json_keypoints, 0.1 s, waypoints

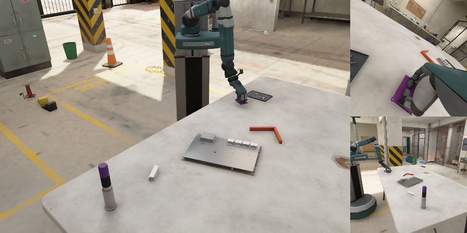R 478 309 20, -6 13 -99, 92 40 0, 1, tips 18 34 107, 19 56 108, 7 43 71. Base. Camera 2116 43 815, -88 -8 -48, -7 100 -4
{"arm": {"points": [484.8, 293.3, 138.3, 468.5, 304.5, 19.5, 487.5, 312.7, 19.5], "thumb": [17.6, 34.2, 106.5], "index": [18.5, 56.5, 107.7], "middle": [6.6, 43.3, 71.1]}, "base": [0.0, 0.0, 0.000]}

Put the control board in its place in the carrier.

{"arm": {"points": [483.7, 297.6, 143.5, 467.5, 305.4, 24.4, 485.6, 314.0, 24.2], "thumb": [17.6, 35.1, 105.5], "index": [18.8, 54.2, 106.8], "middle": [6.5, 43.5, 70.6]}, "base": [0.3, 0.0, 0.000]}
